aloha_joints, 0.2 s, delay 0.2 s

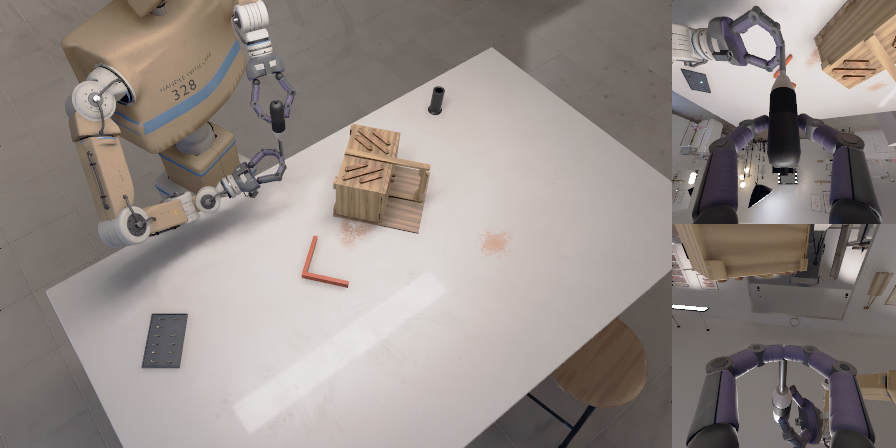R joints 47 36 -113 106 51 10 -44, 366 -15 969, 49 84 22, -87 50 1, 0, tips 0 -6 130, 0 5 131. L joints 135 7 -93 119 -63 2 85, 361 -15 1127, 48 -36 -80, 58 82 -1, 28, tips 0 22 145, 0 -23 146. Torso joints 497. Base. Camera 996 -780 2135, -28 47 -84, 85 52 0
[2.363, 0.127, -1.623, 2.082, -1.100, 0.037, 1.490, 0.22, 0.000, 0.022, 0.145, 0.000, -0.023, 0.146, 0.826, 0.634, -1.972, 1.847, 0.894, 0.182, -0.777, 0.00, 0.000, -0.006, 0.130, 0.000, 0.005, 0.131, 0.497, 0.000, 0.000, 0.000]

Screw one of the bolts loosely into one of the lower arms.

[2.363, 0.122, -1.622, 2.082, -1.101, 0.035, 1.495, 0.11, 0.000, -0.006, 0.133, 0.000, 0.018, 0.123, 0.825, 0.634, -1.972, 1.847, 0.894, 0.183, -0.777, 0.00, 0.000, -0.003, 0.128, 0.000, 0.000, 0.128, 0.497, 0.000, 0.000, 0.000]
